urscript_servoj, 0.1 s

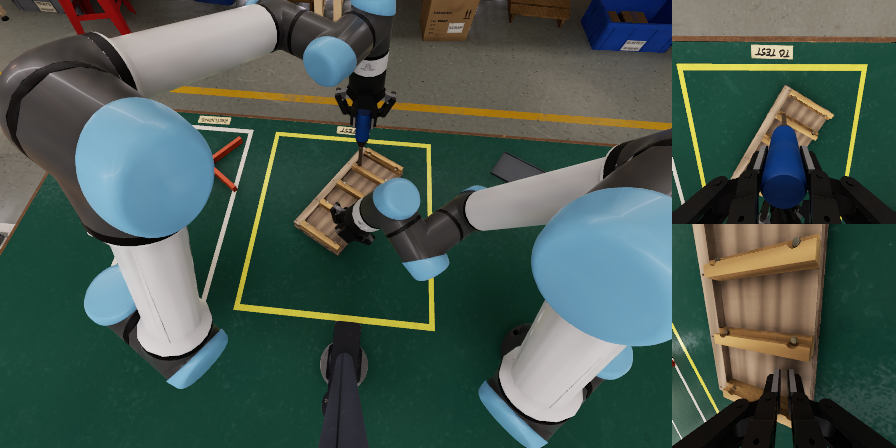R joints 42 17 136 177 83 74, 315 32 43, 21 36 -91, -46 -79 -41, 7. L joints 29 18 89 108 90 29, 525 7 210, 1 0 -100, 0 -100 0, 35. Camera -96 7 845, 47 5 -88, 11 -99 0
servoj([0.7354, 0.2924, 2.3724, 3.0815, 1.4450, 1.2918]) # right
rq_move(233) # right
servoj([0.5070, 0.3178, 1.5578, 1.8781, 1.5665, 0.5097]) # left
rq_move(151) # left

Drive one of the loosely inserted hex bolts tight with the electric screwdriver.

servoj([0.7348, 0.3151, 2.3724, 3.1036, 1.4432, 1.2918]) # right
rq_move(229) # right
servoj([0.5090, 0.3248, 1.5539, 1.8725, 1.5711, 0.5106]) # left
rq_move(196) # left
